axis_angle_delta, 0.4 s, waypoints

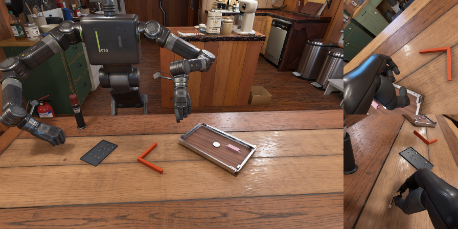R 439 -228 28, -26 3 -97, 14 99 -1, 0, tips 16 38 123, 17 56 125, 6 45 63, -10 43 56, -22 42 51. L 475 329 163, 0 0 -100, -100 1 0, 19, tips 17 -23 106, 17 -71 107, 6 -44 74, -10 -40 66, -21 -39 60. Base. Camera 1202 259 658, -84 5 -54, 6 100 0

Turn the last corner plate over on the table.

right position: 0.0 0.1 0.4; rotation: -0.11 -0.99 0.01 16.8; gripper: 0.1; thumb: 0.1 0.7 -0.2; index: 0.1 -0.6 -0.2; middle: 0.0 0.0 0.0; ring: 0.0 0.0 0.0; little: 0.0 0.0 0.1
left position: 0.0 0.0 0.0; thumb: 0.0 0.0 -0.1; index: 0.0 0.0 0.0; middle: 0.0 0.0 0.0; ring: 0.0 0.0 0.0; little: 0.0 0.0 0.0
base: 0.0 0.0 0.0
